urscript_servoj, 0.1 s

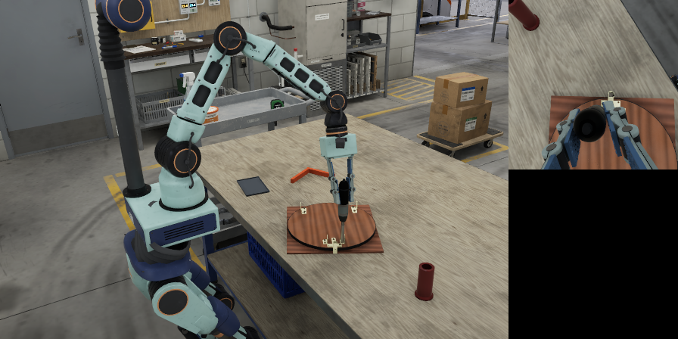R joints -7 28 -29 106 -6 48 89, 459 -217 947, -7 -30 -95, -97 24 0, 30. Torso joints 330. Base. Camera -314 -1274 1635, 38 83 -41, 90 -44 -6
servoj([-0.1194, 0.4841, -0.5113, 1.8505, -0.1108, 0.8337, 1.5462])
rq_move(199)
set_torso([0.330])
set_base([0.000, 0.000, 0.0000])

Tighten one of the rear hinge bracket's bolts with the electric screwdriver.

servoj([-0.1206, 0.4782, -0.5127, 1.8476, -0.1123, 0.8409, 1.5455])
rq_move(227)
set_base([0.000, 0.000, -0.0001])
